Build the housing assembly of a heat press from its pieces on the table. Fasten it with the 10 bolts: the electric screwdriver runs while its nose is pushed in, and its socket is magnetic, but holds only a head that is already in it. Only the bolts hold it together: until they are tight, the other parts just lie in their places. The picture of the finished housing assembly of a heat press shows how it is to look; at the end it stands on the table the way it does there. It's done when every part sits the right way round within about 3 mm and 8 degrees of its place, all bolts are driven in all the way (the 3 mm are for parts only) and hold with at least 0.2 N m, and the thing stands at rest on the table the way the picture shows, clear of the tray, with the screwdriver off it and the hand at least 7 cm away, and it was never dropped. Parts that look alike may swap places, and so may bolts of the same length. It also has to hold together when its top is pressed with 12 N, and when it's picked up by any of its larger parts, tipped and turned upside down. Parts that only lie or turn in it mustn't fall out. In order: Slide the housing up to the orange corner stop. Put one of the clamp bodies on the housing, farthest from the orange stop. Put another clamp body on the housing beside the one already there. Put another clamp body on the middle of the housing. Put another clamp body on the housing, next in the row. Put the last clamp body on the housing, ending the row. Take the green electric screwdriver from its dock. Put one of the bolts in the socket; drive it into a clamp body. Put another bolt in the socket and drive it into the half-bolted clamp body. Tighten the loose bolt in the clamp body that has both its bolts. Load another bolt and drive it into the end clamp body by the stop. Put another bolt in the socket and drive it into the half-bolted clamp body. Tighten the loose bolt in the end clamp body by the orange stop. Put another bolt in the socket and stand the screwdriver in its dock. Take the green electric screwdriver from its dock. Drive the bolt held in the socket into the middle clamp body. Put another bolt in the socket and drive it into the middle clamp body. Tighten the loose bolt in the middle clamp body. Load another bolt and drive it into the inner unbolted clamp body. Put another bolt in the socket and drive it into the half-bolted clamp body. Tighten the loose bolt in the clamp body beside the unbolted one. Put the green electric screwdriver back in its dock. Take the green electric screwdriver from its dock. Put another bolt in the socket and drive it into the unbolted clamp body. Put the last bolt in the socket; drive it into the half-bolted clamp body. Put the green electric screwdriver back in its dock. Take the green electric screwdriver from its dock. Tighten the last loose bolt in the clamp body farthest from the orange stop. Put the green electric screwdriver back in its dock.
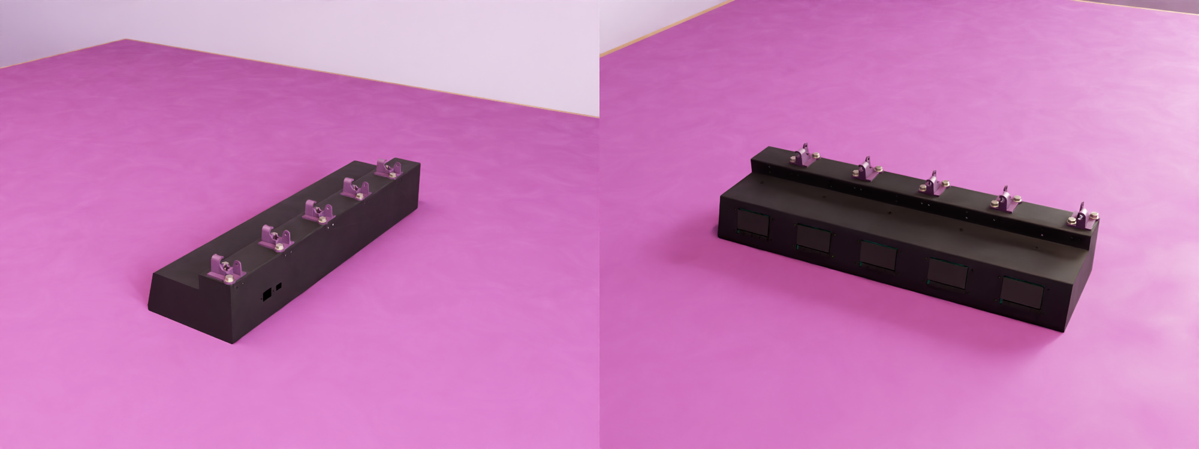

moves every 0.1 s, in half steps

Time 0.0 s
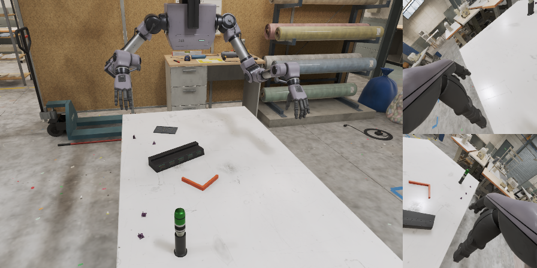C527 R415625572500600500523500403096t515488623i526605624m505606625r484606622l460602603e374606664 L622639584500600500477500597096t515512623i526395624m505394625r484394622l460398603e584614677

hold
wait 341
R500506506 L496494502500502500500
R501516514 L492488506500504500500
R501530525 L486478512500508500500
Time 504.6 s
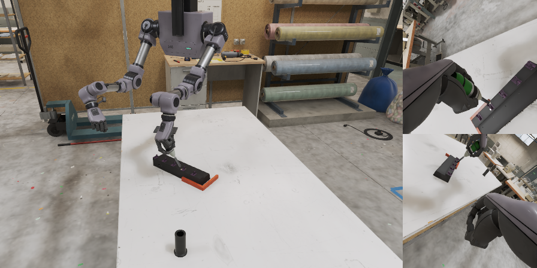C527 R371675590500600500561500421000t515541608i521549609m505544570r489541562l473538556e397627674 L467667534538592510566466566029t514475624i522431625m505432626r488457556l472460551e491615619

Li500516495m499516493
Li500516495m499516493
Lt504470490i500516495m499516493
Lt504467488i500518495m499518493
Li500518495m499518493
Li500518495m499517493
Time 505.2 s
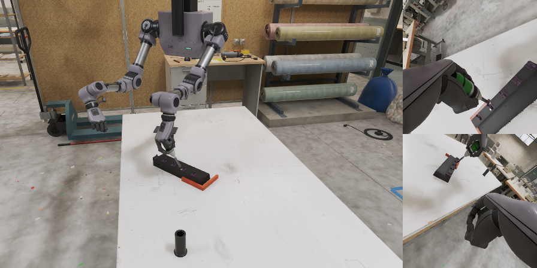C527 R371675590500600500561500421000t515541608i521549609m505544570r489541562l473538556e397627674 L467667534538592510566466566029t515475624i522431626m505432626r488457556l472460551e491615619

Lt504468489i500517495m499517493
Lt503470489i500517495m499516493
Lt503471490i500516495m499516493
Li500516495m499516493
Lt503469489i500517495m499517493
Lt504468489i500517495m499517493
Lt504467488i500518495m499518493
Li500518495m499517493
Lt504468489i500517495m499517493
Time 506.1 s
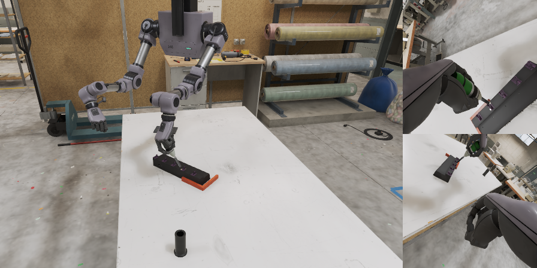C527 R371675590500600500561500421000t515541608i521549609m505544570r489541562l473538556e397627674 L467667534538592510566466566029t515475624i522431626m505432626r488457556l472460551e491615619

Lt503470490i500517495
Lt503471490i500516495m499516493
Li500516495m499516494
Lt503472491i500515495m499515494
Lt504469489i500517495m499517493
Lt504468489i500517495m499517493
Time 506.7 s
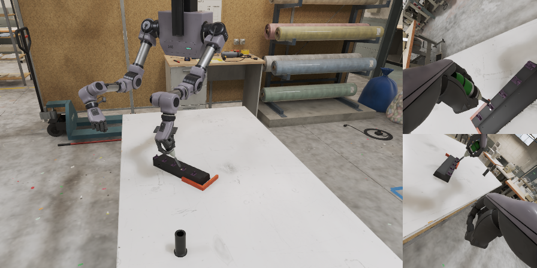C527 R371675590500600500561500421000t515541608i521549609m505544570r489541562l473538556e397627674 L467667534538592510566466566029t515476624i522431625m505432626r488457556l472460551e491615619

Lt504466487i500518494m499518492
Li500518494m499518492
Li500518494m499518492
Li500518494m499518492
Lt504465487i500519494m499518492
Li500519494m499518492
Li500519494m499518492
Lt504466488i500518495m499518493
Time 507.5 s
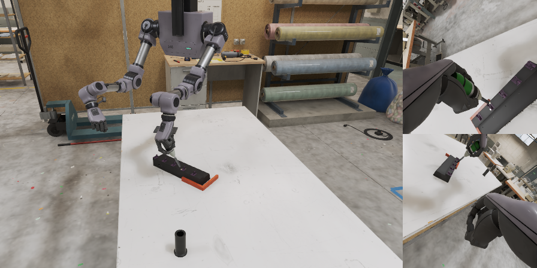C527 R371675590500600500561500421000t515541608i521549609m505544570r489541562l473538556e397627674 L467667534538592510566466566029t515476624i522432625m505432625r488457556l472460551e491615619

Lt504467488i500517495m499517493
Lt504468489i500517495m499517493
Lt503470489i500517495m499516493
Lt503470490i500516495m499516494
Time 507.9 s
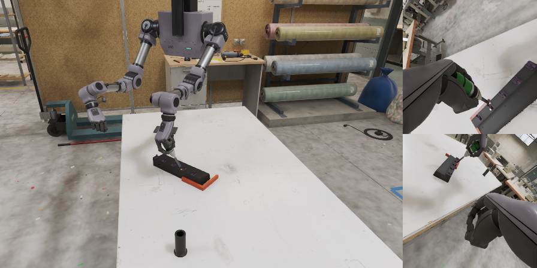C527 R371675590500600500561500421000t515541608i521549609m505544570r489541562l473538556e397627674 L467667534538592510566466566029t515475624i522431626m505432625r488457556l472460551e491615619

Lt503471490i500516495m499516494
Li500516495m499516493
Li500516495m499516493
Li500516495m499516493
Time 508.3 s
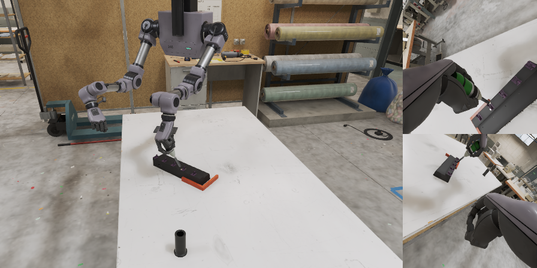C527 R371675590500600500561500421000t515541608i521549609m505544570r489541562l473538556e397627674 L467667534538592510566466566029t515475624i522431625m505432625r488457556l472460551e491615619

Lt503470489i500516495m499516493
Lt503469489i500517495m499516493
Li500517495m499517493
Lt504467488i500518495m499518493
Li500518495m499517493
Lt503468489i500517495m499517493
Lt503469489i500517495m499517493
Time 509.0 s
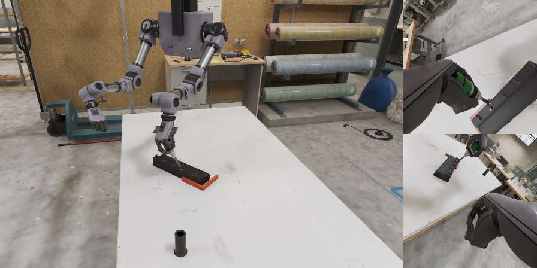C527 R371675590500600500561500421000t515541608i521549609m505544570r489541562l473538556e397627674 L467667534538592510566466566029t515475624i522431626m505432626r488457556l472460551e491615619

Lt503470490i500517495m499516493
Lt503471490i500516495m499516493
Li500516495m499516493
Li500516496m499516494
Li500516495m499516494
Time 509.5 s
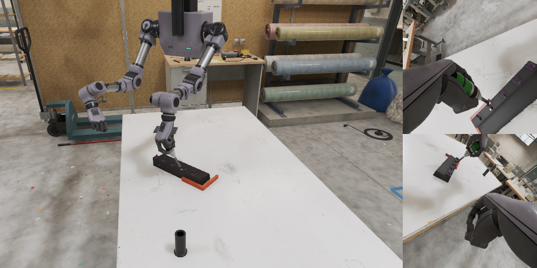C527 R371675590500600500561500421000t515541608i521549609m505544570r489541562l473538556e397627674 L467667534538592510566466566029t515475624i522431626m505432626r488457556l472460551e491615619

Lt503470490i500516495m499516494
Lt503471490i500516495m499516493
Li500516495m499516493
Li500516495m499516493
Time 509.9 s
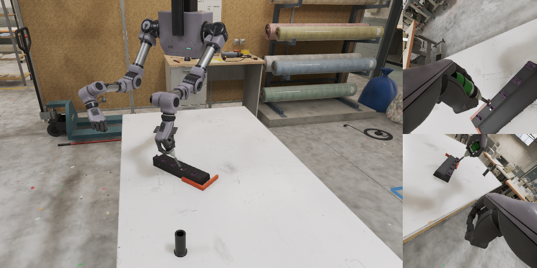C527 R371675590500600500561500421000t515541608i521549609m505544570r489541562l473538556e397627674 L467667534538592510566466566029t515476624i522431626m505432625r488457556l472460551e491615619

Lt503469489i500517495m499517493
Lt504467488i500518494
R501500501m500500501l500500501 L500494500i500518494
R505500510500498500500t500499500i500502500m500500502r500500501 L499484499t504468489i500517495m499517493
R514500521500494500500t500497500i500506500m500500503r500499503l500499503 L497472500500502500500t504469489i500517495m499517493
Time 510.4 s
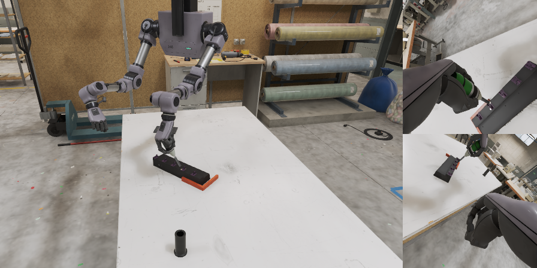C527 R371675591500600500561500421000t515541608i521550609m505544570r489541562l473538556e397628675 L467666534538592510566466566029t515475624i522431625m505432625r488457556l472460551e491615619

R522504533499492499500t500495501i501507501m500500504r500499504l500499503 L493458502502506504500i500517495m499517493
R529506542499490499500 L488452505502512510500i500517495m499516493
R535508553499488499500 L481452507501518514500t503470489i500516495m499516493
R540508557496486499500t500499500i500501500 L475456510502522515500i500516495m499516493
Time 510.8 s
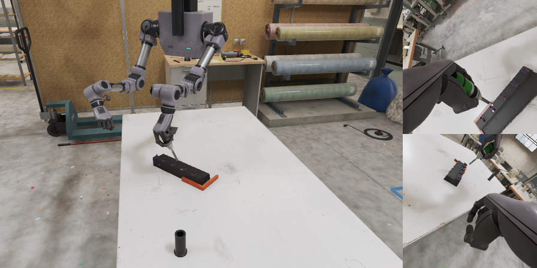C527 R377676600501600499567499426000t515536609i522557610m505543574r489540566l473537559e400633684 L465656534533594507574470560029t515476624i522431625m505432625r488457556l472460551e491615619

R540510560497484497500 L474458511502526518500t503469489i500517495m499517493
R540510560499486499500 L471460511503528521500t504466487i500518494m499518492
R540508557499486499500 L472462510504528522500t504467488i500518495m499518493
R541508559497486497500 L474460508504528522500i500518495m499517493
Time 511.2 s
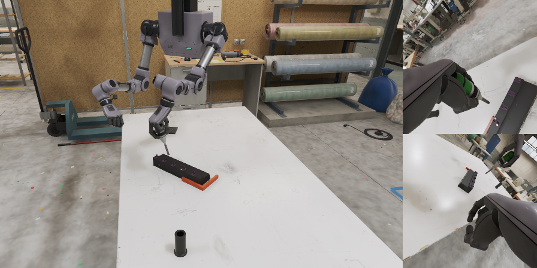C527 R386678613501600497574497433000t515536609i522557610m505544574r489540566l473537559e405638697 L458648537520598504588481543029t515475624i522432625m505432625r488457556l472460551e492614618

R540506557497486497500 L476462508503528521500t503468489i500517495m499517493
R537506558499486499500 L475464510503526521500t503469489i500517495m499517493
R538506559499484499500 L471464509504526522500t503470490i500516495m499516493
R540508557499486499500 L471466509504528522500t503471490i500516495m499516493
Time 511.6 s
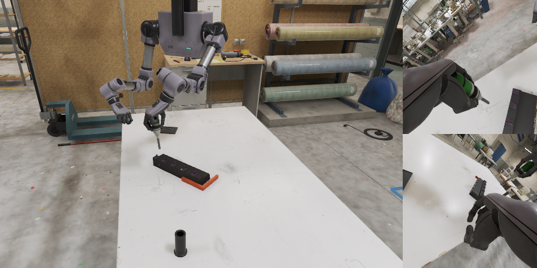C527 R394679626502600494581495442000t515536609i522557610m505544574r489540566l473537559e410640709 L452641539505600503597495524029t514476624i522431626m505432626r488457556l472460551e495613614

R541506556499486499500 L469464507503528521500i500516495m499516493
R543504557499486499500 L471462509503528521500i500516495m499516494
R540506557497484497500 L469462510504528522500t504470489i500516495m499516493
R538508559498484496500 L471464511504528522500i500516495m499516493
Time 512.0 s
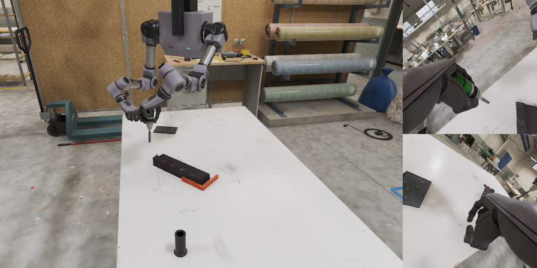C527 R403681638504600493587493451000t515536609i522557610m505544574r489540566l473537559e415641721 L444633541490599505599510503029t514476624i522432625m505432625r488457556l472460551e496609610

R536508559499486499500 L471466509504528522500t504468489i500516495m499516493
R535508556499486499500 L473466506503526521500t504465487i500518495m499518493
R540510557499486499500 L475466504503526521500t505464486i500518494
R543512560499486499500 L472466507503528521500t504465487i500517494m499517493
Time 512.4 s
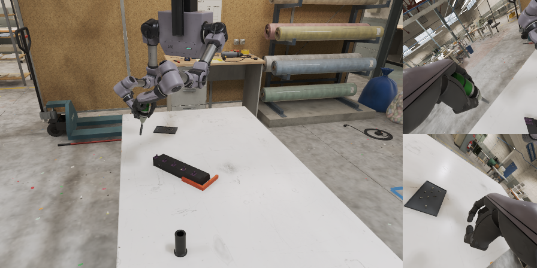C527 R411682651505600492592492461000t515536609i522557610m505544574r489540566l473537559e421639732 L438626543476596511595526483029t514476624i522432625m505432625r488457556l472460551e496603605

R543510560499486499500 L471466509503528521500t504467488i500517495m499517493
R537506555499486499500 L471466509503526521500t504468489i500516495m499516493
R534504552499486499500 L472466507503524521500t504469489i500515495m499516493
R531502544499488499500 L478470507502520518500t504469490i500515496m499515494
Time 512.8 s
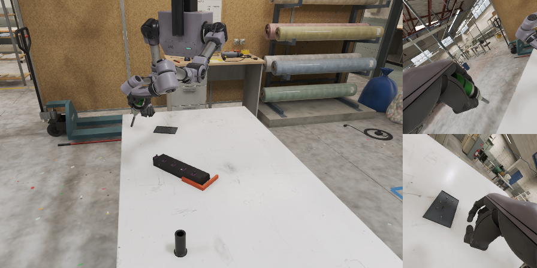C527 R420684663507599491595491471000t515536609i522557610m505544574r489540566l473537559e429636742 L431619546464591519584541465029t514476624i522432625m505432625r488457556l472460551e495593600

R523502531499492499500 L485478505501516511500i500515496m499515494
R515504519 L490484502500510506500t504469489i500515496m499515494
R506502508500498500500 Li500515495m499515494
Lt504469490i500514496m499515494
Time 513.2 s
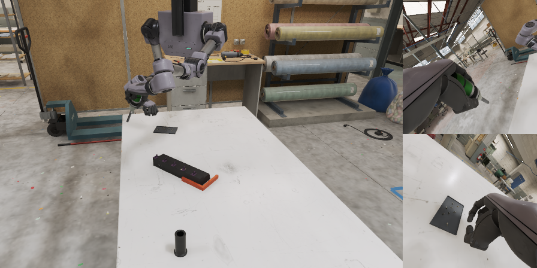C527 R424685668508599490596490474000t515536609i522557610m505544574r489540566l473537559e433635746 L428616547460589523579546459029t514476624i522432625m505433625r488457556l472460551e494587597

L500500500500500500500t505467488i500516495m499516493
L500498500t505465487i500516495m499517493
Lt505466487i500516495m499516493
Lt504465487i500517495m499516493
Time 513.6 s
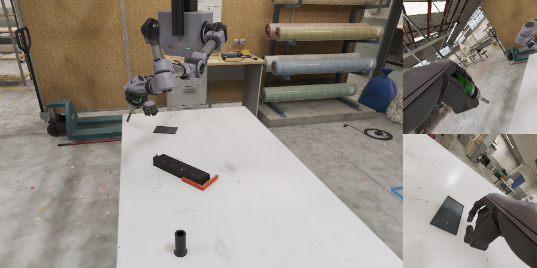C527 R424685668508599490596490475000t515536609i522557610m505544574r489540566l473537559e433635746 L428616547460589523578546459029t515476624i522432625m505433625r488457556l472460551e494587597

Li500517495m499516493
Li500517495m499517493 B499503502
Lt504467488i500516495m499516494 B494514510
Lt504468489i500515495m499515494 B487528520
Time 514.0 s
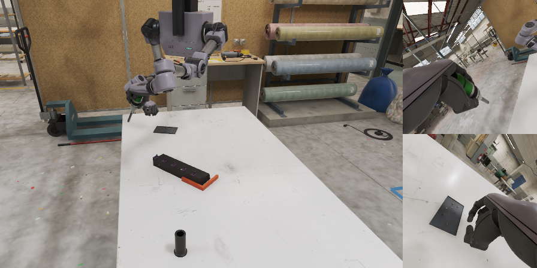C527 R425684668507599490597490476000t515536609i522557610m505544574r489540566l473537559e435635745 L431616546459589522579546459029t514476624i522432625m505433625r488457556l472460551e497587597

L510500498500500500500t504469489i500515495m499515494 B482537527
Lt504470490i500514496m499515494 B481538527
Lt504469490i500514496m499514494 B486529521
Lt504469489i500514496m499514494 B494513510
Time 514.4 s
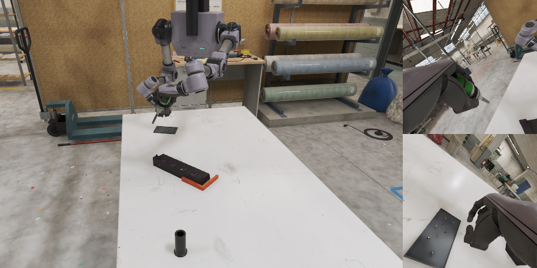C527 R447685665509599491598490483000t515536609i522557610m505544574r489540566l473537559e449635743 L462616544458589519582546466029t515477624i522432625m505433625r488457556l472460551e521587600

Li500514496m499514494
Li500515496m499514495
Lt504466488i500516495m499516494
Lt504465487i500517495m499516493
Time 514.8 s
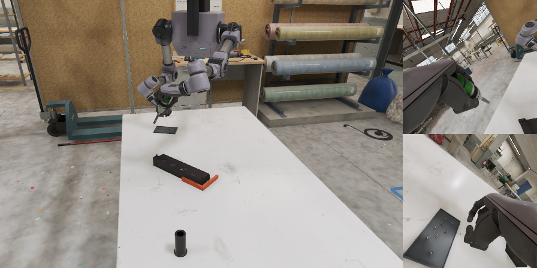C527 R446684665508599491598490483000t515536609i522557610m505544574r489540566l473537559e449635743 L461616544458589519582547466029t515476624i522432625m505433625r488457556l472460551e522587600

Lt504467488i500516495m499516493
Lt504468489i500515495m499515494
Lt504469489i500515495m499515494
Li500515496m499514494
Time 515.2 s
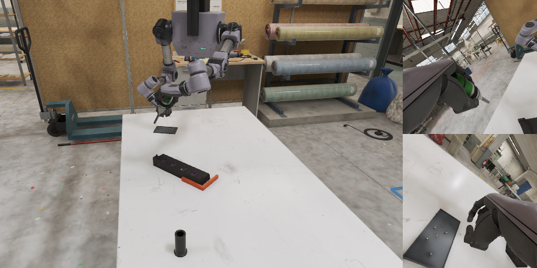C527 R446685665508599491598490483000t515536609i522557610m505544574r489540566l473537559e449635743 L462616544458589519582546466029t515476624i522432625m505433625r488457556l472460551e522587600

Li500515496m499514494
Lt504466488i500516496m499516494
Lt503467488i500516495m499515494
Lt503469489i500515495m499515494
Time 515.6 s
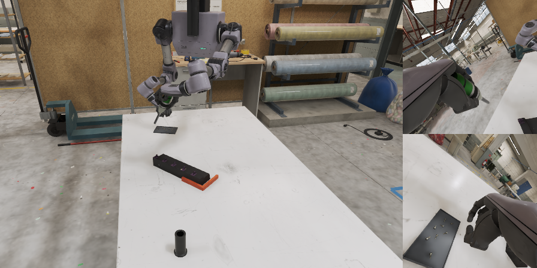C527 R446685665508599491598490483000t515536609i522557610m505544574r489540566l473537559e449635743 L462616544458589519582546466029t515476624i522432625m505433625r488457556l472460551e522587600

Li500515495m499515494
Lt504470490i500514496m499514494
Li500514496m499514494
Li500514496m499514494
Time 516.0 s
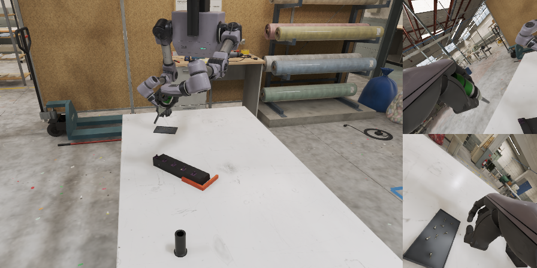C527 R446685665508599491598490483000t515536609i522557610m505544574r489540566l473537559e449635743 L462616544458589519582546466029t515477624i522432625m505433625r488457556l472460551e522587600

Li500514496m499514495
Lt503469490i500514496m499514495
Lt503469489i500514496m499514494
Li500514496m499514494
Lt503470490i500514496m499514494
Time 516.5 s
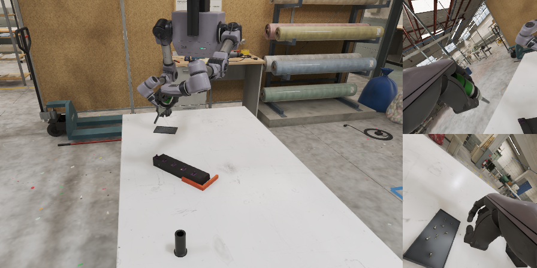C527 R446685665508599491598490483000t515536609i522557610m505544574r489540566l473537559e449635743 L462616544458589519582546466029t515476624i522432625m505433625r488457556l472460551e522587600

R500506500 Lt504468489i500515496m499515494
R499516501 Lt504466487i500516495m499516493
R499532501 Li500516495m499516493
R499550501 Lt504467488i500516495m499516494
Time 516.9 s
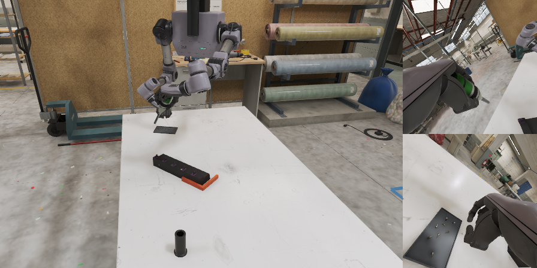C527 R446688665509599491598490483000t515536609i522557610m505544574r489540566l473537559e449635743 L462616544458589519582546466029t515476624i522432625m505433625r488457556l472460551e522587600

R500560500 Li500516495m499516493
R499564499 Lt504466488i500516495m499516493
R500554500 Lt503468489i500516496m499515494
R501538501 Lt503469489i500515495m499515494
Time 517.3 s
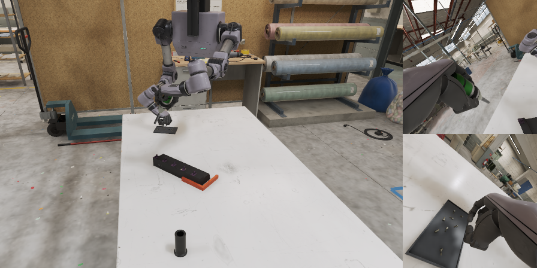C527 R446701665509599491598490483000t515536609i522557610m505544574r489540566l473537559e449636740 L462616544458589519582546466029t515476624i522432625m505433625r488457556l472460551e522587600

R501520501 Lt503470490i500515496m499514494
Lt503471491i500514496m499514495
Li500514496m499514495
Lt503472491i500513496m499513495
R500500500 Li500513496m499513495
Lt503472491i500513496m499513495
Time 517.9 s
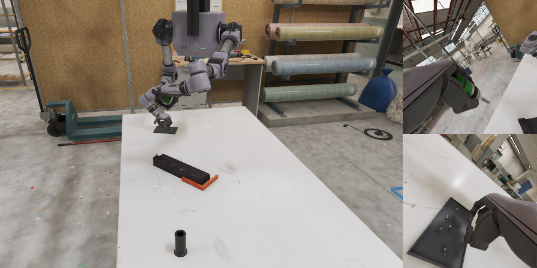C527 R446704665508599491598490483000t515536609i522557610m505544574r489540566l473537559e449636740 L462616544458589519582546466029t515477624i522432625m505433625r488457556l472460551e522587600

Lt504468489i500515496m499515494
Lt504466488i500516495m499516493
Li500516495m499516493
Li500516495m499516493
Li500516495m499515493
Li500516495
Li500516495m499515494
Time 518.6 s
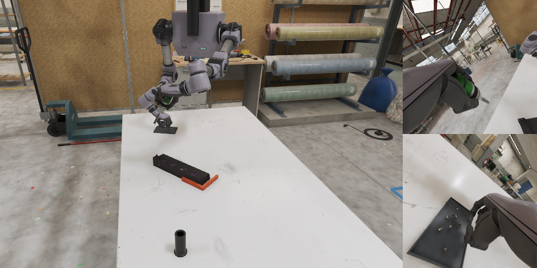C527 R446704665508599491598490483000t515536609i522557610m505544574r489540566l473537559e449636740 L462616544458589519582546466029t515477624i522432625m505433625r488457556l472460551e522587600

Lt504466487i500516495
Lt504465487i500516495m499516494
R500504503 Li500516495m499516493
R502508507 Li500516495m499516493
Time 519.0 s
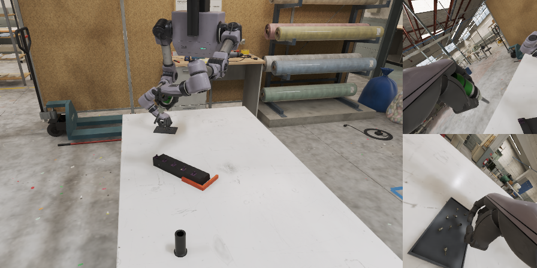C527 R446704666508599491598490483000t515536609i522557610m505544574r489540566l473537559e449636740 L462616544458589519582546466029t514476624i522432625m505433625r488457556l472460551e522587600

R503514511 Lt504467488i500516495m499516493
R504520514 Lt504468489i500515496m499515494
R503520511 Lt504469489i500515496m499515494
R503518506 Li500514496
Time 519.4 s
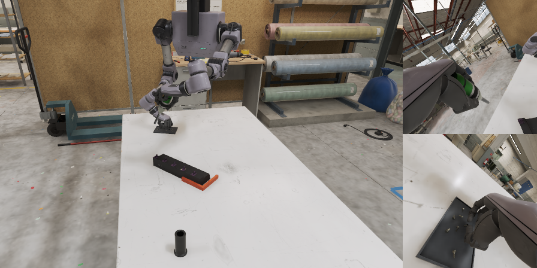C527 R447708669509599491598490483000t515536609i522557610m505544574r489540566l473537559e449635741 L462616544458589519582546466029t514477624i522432625m505433625r488457556l472460551e522587600

R501514501 Lt504470490i500514496m499514495
R501508499 Lt504469489i500515495m499514494
R500506500 Lt504468489i500515496m499515494
Lt504469489i500514496m499514494
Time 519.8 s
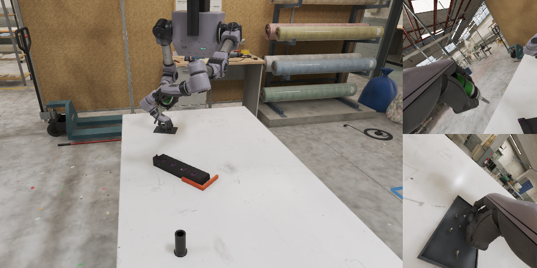C527 R447710669509599491598490483000t515536609i522557610m505544574r489540566l473537559e449635741 L462616544458589519582546466029t515476624i522432625m505433625r488457556l472460551e522587600

Lt504468489i500515496m499515494
Lt504469490i500514496
Lt504470490i500514496m499514495
Li500514496m499514495
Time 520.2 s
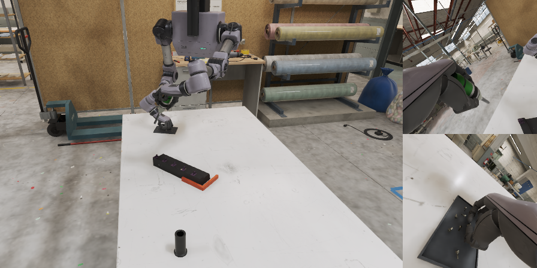C527 R447710669508599491598490483000t515536609i522557610m505544574r489540566l473537559e449635741 L462616544458589519582546466029t515477624i522432625m505433625r488457556l472460551e522587600

Lt503471491i500513496m499513495
Lt503470490i500514496m499514494
Lt503471490i500514496m499514494
Lt503470490i500514496m499514494
Lt503468489i500515496m499514494
R499502499 Lt503467488i500515495m499515494
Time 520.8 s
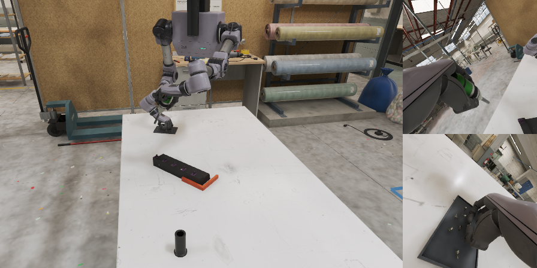C527 R447710669509599491598490483000t515536609i522557610m505544574r489540566l473537559e449635741 L462616544458589519582546466029t515476624i522432625m505433625r488457556l472460551e522587600

R500504500 Li500515496m499515494
Lt504468489i500515496m499515494
R500502500 Li500515496m499515494
R499502499 Li500515495m499515494
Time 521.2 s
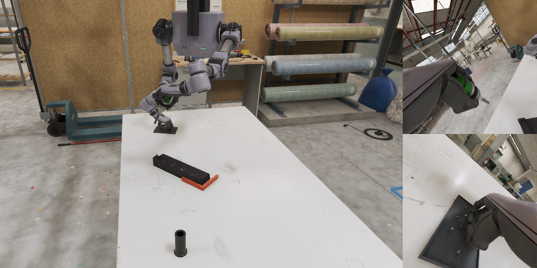C527 R447711669509599491598490483000t515536608i522557610m505544574r489540566l473537559e449635741 L462616544458589519582546466029t515476624i522432626m505433625r488457556l472460551e522587600

R500502497 Lt504469489i500515495m499514494
R501502499 Li500514495m499514494
R501504499 Lt504468489i500515496m499515494
R500500500 Lt504466487i500516495m499516493
